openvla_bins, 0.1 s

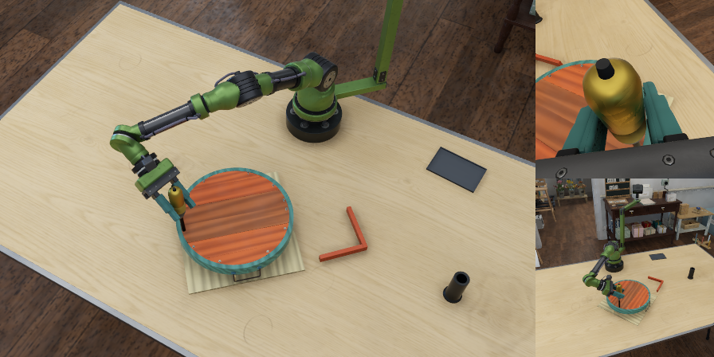R -206 75 1490, 63 78 7, -69 60 -40, 40. Camera 1468, -1 -56 -83

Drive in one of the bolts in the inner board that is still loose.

127 125 124 128 128 128 0
